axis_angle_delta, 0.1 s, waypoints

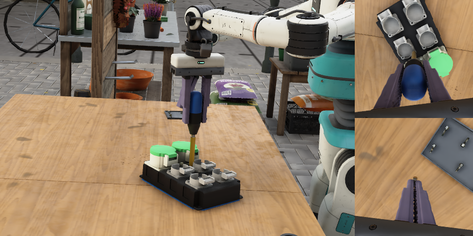R 545 -245 830, 28 19 -94, -70 -63 -34, 3. L 452 321 946, -1 -3 -100, 90 43 -2, 36. Base. Camera 337 1789 1363, 10 -96 -27, -99 -12 6

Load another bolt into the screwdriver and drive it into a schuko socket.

right position: -1.6 4.8 1.0; rotation: 0.01 -0.71 0.70 17.4; gripper: 0.0
left position: -0.1 -0.3 -0.6; rotation: 0.97 0.16 -0.18 1.7; gripper: 0.0
base: 0.0 0.0 0.0
